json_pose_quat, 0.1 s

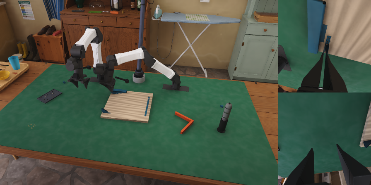R 342 -328 121, 25 0 -97, 0 100 0, 60. L 244 -152 42, -11 -27 -96, 99 1 -12, 8. Camera 1441 267 916, -80 -15 -58, -18 98 0
{"right": {"position": [0.342, -0.328, 0.121], "rotation": [0.127, 0.000, 0.992, -0.002], "gripper": 0.060}, "left": {"position": [0.244, -0.152, 0.042], "rotation": [0.053, 0.689, 0.710, -0.135], "gripper": 0.008}}

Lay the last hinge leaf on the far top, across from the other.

{"right": {"rotation": [0.128, -0.001, 0.992, -0.001]}, "left": {"position": [0.243, -0.152, 0.042], "rotation": [0.053, 0.687, 0.712, -0.136], "gripper": 0.000}}
